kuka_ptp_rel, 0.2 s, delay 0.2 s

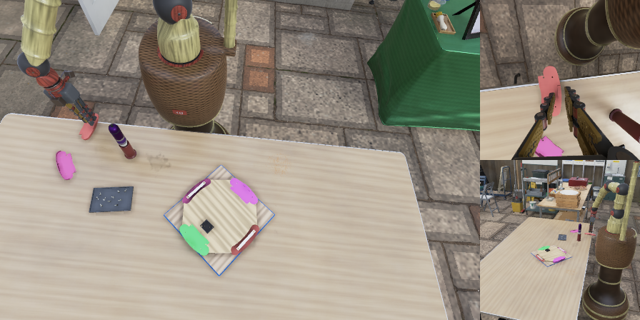R joints 60 -5 88 62 10 43 -65, 280 -371 56, 4 17 -99, 4 99 17, 22. Torso joints 262. Base. Camera 858 241 959, -45 4 -89, -7 99 8

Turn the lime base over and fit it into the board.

PTP_REL {A1 -0.06, A2 0.41, A3 0.18, A4 -0.14, A5 0.10, A6 -0.48, A7 -0.07}
SET_torso({t1 -0.9})
